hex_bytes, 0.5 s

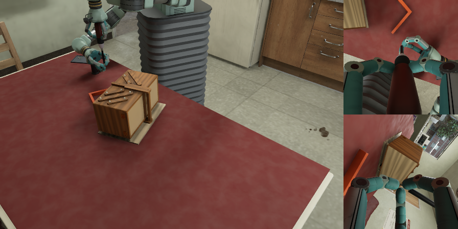R -364 708 1344, 71 20 -68, 14 -98 -14, 8, tips 0 -12 133, 10 6 133, -10 6 133. L -360 551 1347, 0 100 -2, -99 0 -17, 25, tips 0 23 132, 18 -9 132, -17 -9 132. Base. Camera 835, 0 61 79, 100 1 0

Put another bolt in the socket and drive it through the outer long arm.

800800800800800800F008008008008008008008008008008088086E2800800800ED2800800800800800800800800800800800800
